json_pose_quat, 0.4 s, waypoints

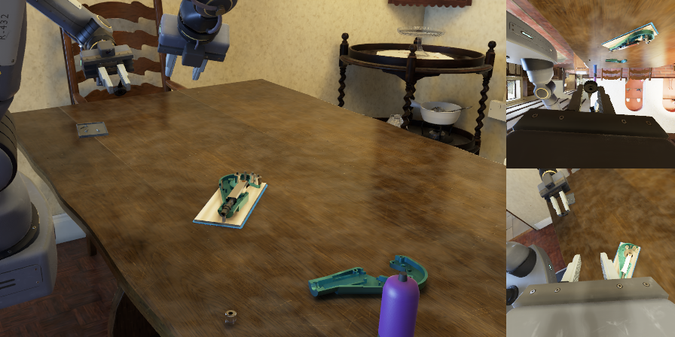R 429 -94 290, 11 71 -70, 93 -33 -18, 37. L 400 171 211, -10 -92 -38, 99 -14 8, 26. Base. Camera -16 -1023 511, 50 78 -37, 84 -54 1
{"right": {"position": [0.429, -0.094, 0.290], "rotation": [0.287, -0.773, -0.503, -0.260], "gripper": 0.037}, "left": {"position": [0.400, 0.171, 0.211], "rotation": [0.391, 0.640, 0.528, -0.398], "gripper": 0.026}, "base": [0.000, 0.000, 0.000]}

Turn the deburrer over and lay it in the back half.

{"right": {"position": [0.388, -0.075, 0.321], "rotation": [0.502, -0.763, -0.337, -0.229]}, "left": {"position": [0.397, 0.102, 0.257], "rotation": [0.393, 0.423, 0.573, -0.582], "gripper": 0.000}}
